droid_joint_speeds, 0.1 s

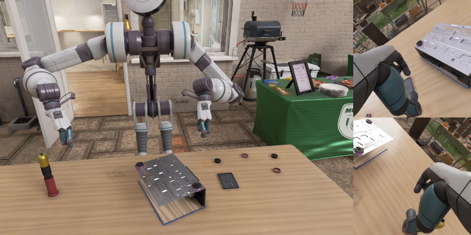R joints 1 75 -3 122 66 -52 9, 519 -401 234, 0 0 -100, 91 42 0, 28, tips 24 24 133, 25 92 135, 9 55 93. L joints 11 46 -17 139 23 -87 43, 475 233 211, 2 -2 -100, -100 1 -2, 28, tips 24 -24 133, 25 -92 135, 9 -54 93. Torso joints 559. Base. Camera 1485 -25 782, -90 12 -42, 13 99 -1

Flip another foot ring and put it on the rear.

[-0.02, 0.01, 0.02, 0.01, 0.00, 0.01, 0.01, 0.76, 0.000, 0.000, 0.000, 0.000, 0.000, 0.000, 0.000, 0.000, 0.000, -0.76, 0.51, 0.69, -0.04, 0.45, 0.73, -0.22, 0.76, 0.000, 0.000, 0.000, 0.000, 0.000, 0.000, 0.000, 0.000, 0.000, 0.000, 0.000, 0.000, 0.00]
